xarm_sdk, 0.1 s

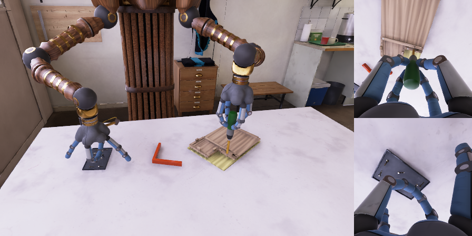R 694 -294 29, 0 0 -100, 97 -26 0, 0, tips 0 -7 162, 133 0 168, 0 7 162, -133 0 168. L 753 276 182, 0 -3 -100, -3 100 -3, 29, tips 0 25 178, 27 1 178, 3 -24 177, -22 -1 177. Base. Camera 1467 -108 629, -86 18 -48, 19 98 1
right.set_servo_cartesian([694.5, -294.2, 29.3, -180.0, -0.2, 75.2])
right.set_gripper_position(0)
right.move_thumb(0.0, -6.7, 161.9)
right.move_index(132.7, -0.3, 167.8)
right.move_middle(0.2, 6.7, 161.9)
right.move_ring(-132.8, -0.1, 168.0)
left.set_servo_cartesian([753.5, 275.6, 182.4, -178.1, 0.0, -178.4])
left.set_gripper_position(127)
left.move_thumb(0.0, 25.2, 177.9)
left.move_index(27.0, 1.3, 178.5)
left.move_middle(3.4, -23.7, 177.4)
left.move_ring(-21.9, -0.8, 176.9)
base.move(0.0, 0.0, 0.0)

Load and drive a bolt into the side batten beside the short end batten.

right.set_servo_cartesian([694.7, -294.0, 29.1, -180.0, -0.2, 75.2])
right.move_thumb(0.0, -5.8, 161.1)
right.move_index(132.1, -0.3, 167.5)
right.move_middle(0.2, 5.5, 161.1)
right.move_ring(-132.1, -0.1, 168.5)
left.set_servo_cartesian([753.1, 275.2, 177.6, -178.0, 0.1, -178.4])
left.set_gripper_position(61)
left.move_thumb(4.0, -2.0, 161.6)
left.move_index(-14.3, 0.4, 151.7)
left.move_middle(0.5, 16.3, 148.4)
left.move_ring(7.1, -1.6, 157.5)
base.move(0.0, 0.1, 0.0)
